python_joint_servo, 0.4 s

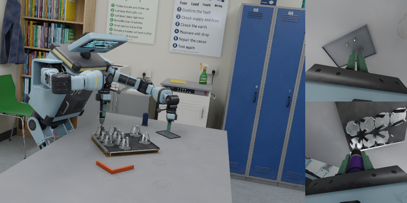R joints 120 40 -87 127 -87 93 33, 387 -136 171, 1 1 -100, 81 -58 0, 33. L joints 99 37 -77 66 -105 86 -123, 619 313 30, -1 0 -100, -49 87 1, 7. Torso joints 385. Base. Camera 1483 -1687 649, -44 88 -20, 88 47 11
right.servo_j([2.088, 0.697, -1.512, 2.220, -1.515, 1.617, 0.575])
right.gripper.move(0.033)
left.servo_j([1.736, 0.647, -1.335, 1.158, -1.825, 1.494, -2.141])
left.gripper.move(0.007)
torso.move(0.385)
base.move(0.000, 0.000, 0.000)

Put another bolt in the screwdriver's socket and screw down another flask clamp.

right.servo_j([2.109, 0.702, -1.528, 2.215, -1.505, 1.605, 0.564])
right.gripper.move(0.000)
left.servo_j([1.738, 0.649, -1.338, 1.164, -1.819, 1.494, -1.536])
left.gripper.move(0.009)
torso.move(0.384)
